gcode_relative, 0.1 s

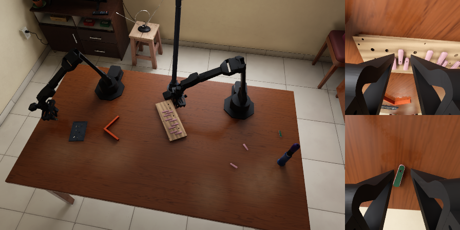R 379 -743 29, 1 0 -100, 99 16 1, 26. L 182 41 77, 13 -23 -97, 86 51 -1, 26. Camera 1114 200 1395, -54 -10 -83, -18 98 -1

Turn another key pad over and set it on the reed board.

T1 G91 G1 X-0.4 Y-0.4 Z-1.6 A0.1 B0.0 C-5.3 S26.1
